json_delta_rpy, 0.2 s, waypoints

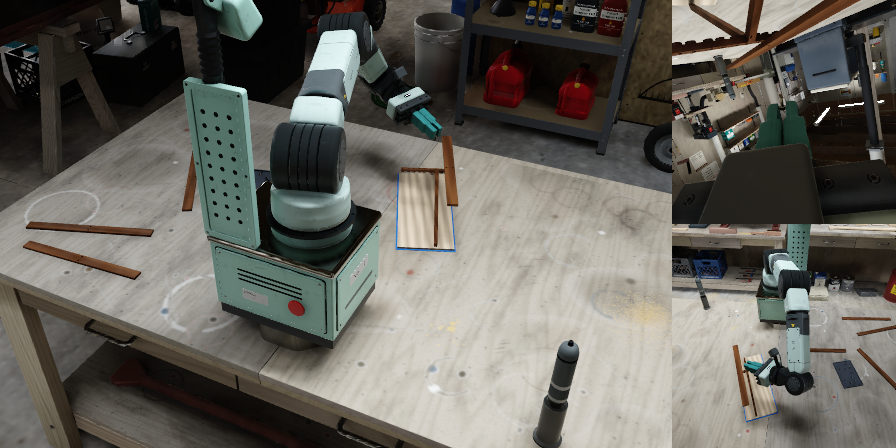R 510 -82 199, -43 -86 -29, 88 -47 10, 6. Camera -927 -554 1003, 72 37 -58, 45 -89 -1

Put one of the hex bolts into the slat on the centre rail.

{"arm": {"position": {"x": 18.7, "y": -30.1, "z": -16.6}, "rotation": {"roll": -4.6, "pitch": 7.7, "yaw": 7.2}, "grip": 0.00}}
